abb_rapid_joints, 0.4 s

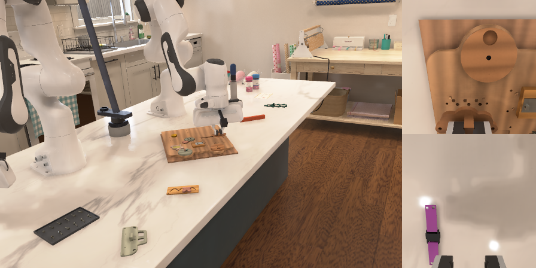R joints -69 4 -4 156 -1 28 -183, 172 -713 93, -5 13 -99, 93 36 0, 29. L joints 69 32 -32 124 32 32 -35, 512 37 69, 0 0 -100, -75 -67 0, 7. Camera 1167 -1151 567, -50 80 -35, 86 51 -6
T_ROB_R: MoveAbsJ [-68.5,3.9,-3.7,156.2,-0.6,28.2,-182.9], vmax, fine, tool0;
T_ROB_R: g_MoveTo 28.9;
T_ROB_L: MoveAbsJ [69.5,32.2,-32.0,124.0,32.3,32.1,-34.8], vmax, fine, tool0;
T_ROB_L: g_MoveTo 6.6;

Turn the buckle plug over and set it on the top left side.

T_ROB_R: MoveAbsJ [-79.4,12.6,-0.5,150.8,0.1,17.5,-189.8], vmax, fine, tool0;
T_ROB_L: g_MoveTo 0.1;
